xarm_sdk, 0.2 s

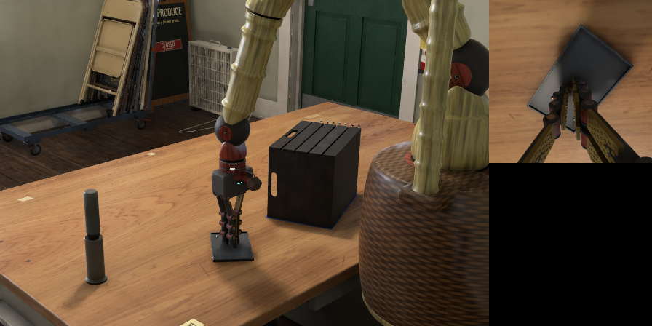R 481 199 22, 0 0 -100, 2 100 0, 6. Base. Camera -644 1264 778, 67 -66 -34, -70 -72 1
arm.set_servo_cartesian([480.9, 199.2, 21.8, -179.9, -0.2, 178.6])
arm.set_gripper_position(37)
base.move(0.0, 0.0, 0.0)

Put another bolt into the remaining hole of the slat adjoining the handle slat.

arm.set_servo_cartesian([481.3, 199.2, 26.0, -179.9, -0.2, 178.6])
arm.set_gripper_position(0)
